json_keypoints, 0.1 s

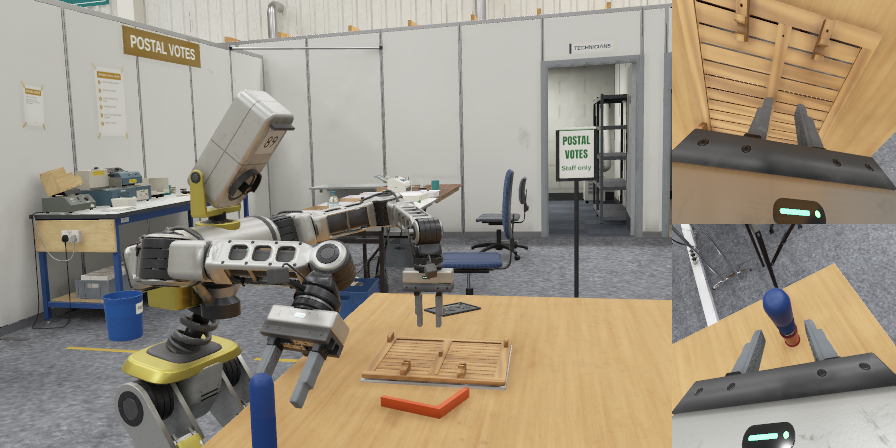R 569 -487 200, 0 -71 -71, -100 -1 1, 56. L 451 241 111, 0 -1 -100, -96 -27 0, 32. Base. Camera 1131 -1208 529, -53 84 -12, 85 53 -4
{"right": {"points": [569.1, -402.4, 284.4, 607.3, -487.1, 199.5, 531.2, -487.7, 199.9]}, "left": {"points": [450.7, 241.8, 230.7, 426.1, 233.9, 110.7, 475.9, 248.1, 110.8]}, "base": [0.0, 0.0, 0.000]}

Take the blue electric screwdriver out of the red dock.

{"right": {"points": [568.1, -410.2, 276.4, 606.4, -494.8, 191.5, 530.3, -495.5, 191.9]}, "left": {"points": [450.8, 241.8, 230.8, 426.1, 233.9, 110.8, 475.9, 248.0, 110.8]}, "base": [0.0, 0.1, 0.000]}
